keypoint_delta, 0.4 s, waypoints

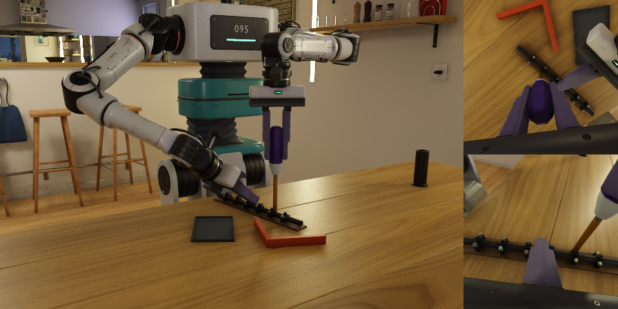R 55 341 1074, 60 60 52, 66 0 -75, 0. L 108 214 1033, 0 100 0, -100 0 -2, 31. Base. Camera 379, 0 20 98, 100 0 0

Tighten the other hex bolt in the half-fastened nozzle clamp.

R499505501496502502502503496 L500504500531500501469501499 B500500500
